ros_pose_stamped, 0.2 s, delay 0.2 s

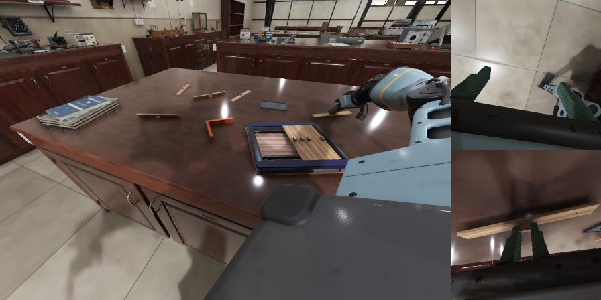R 276 -956 31, 51 -40 -76, 62 78 0, 17. L 245 525 -2, 0 -1 -100, 34 -94 1, 110. Base. Head -49 41. Camera 223 -64 378, 50 -57 -65, -75 -66 0
right_pose: {position: {x: 0.2763, y: -0.9564, z: 0.0309}, orientation: {x: 0.311, y: 0.886, z: -0.112, w: 0.326}}
right_gripper: {position: 0.0166}
left_pose: {position: {x: 0.2454, y: 0.5253, z: -0.0019}, orientation: {x: 0.985, y: 0.173, z: -0.001, w: 0.004}}
left_gripper: {position: 0.1100}
base: {forward: 0.0000, left: 0.0000, turn_left: 0.000}
head: {pan: -0.850, tilt: 0.711}

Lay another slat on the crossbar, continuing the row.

right_pose: {position: {x: 0.2756, y: -0.9570, z: 0.0471}, orientation: {x: 0.311, y: 0.886, z: -0.112, w: 0.326}}
right_gripper: {position: 0.0000}
left_pose: {position: {x: 0.2453, y: 0.5256, z: -0.0022}, orientation: {x: 0.985, y: 0.173, z: 0.000, w: 0.005}}
